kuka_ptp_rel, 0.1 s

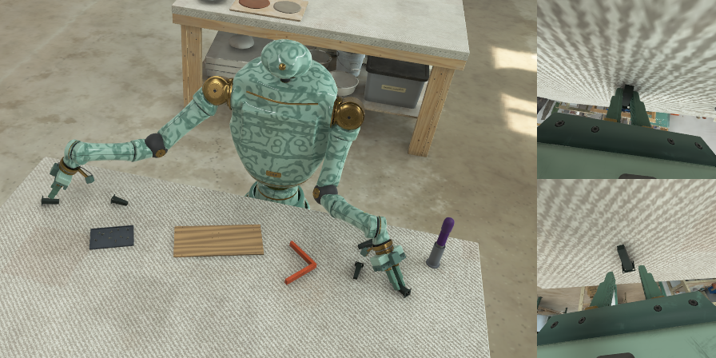R joints 40 37 35 64 24 -95 54, 457 -753 63, 17 -52 -84, 95 32 0, 42. L joints 29 -9 39 104 -2 -75 26, 516 508 17, 49 55 -68, -74 67 0, 15. Torso joints 255. Base. Camera 1775 235 1441, -75 -12 -65, -21 97 7

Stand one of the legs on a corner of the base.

L: PTP_REL {A1 0.22, A2 -0.17, A3 0.14, A4 0.75, A5 0.29, A6 -0.84, A7 -0.22}
L: GRIP(0.0)
